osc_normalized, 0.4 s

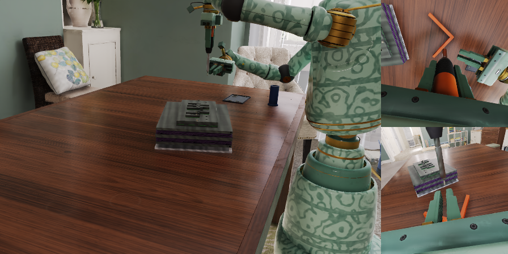R 554 1 148, 9 98 -17, 99 -8 7, 9. L 559 56 267, 0 0 -100, 0 -100 0, 30. Base. Camera 107 1447 391, 33 -89 -31, -93 -36 4

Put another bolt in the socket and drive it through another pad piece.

[-0.083, -0.247, -0.117, -0.495, -0.486, 0.190, 0.83, -0.109, 0.373, 0.028, 0.000, 0.000, 0.000, 1.00, 0.000, 0.000, 0.000]
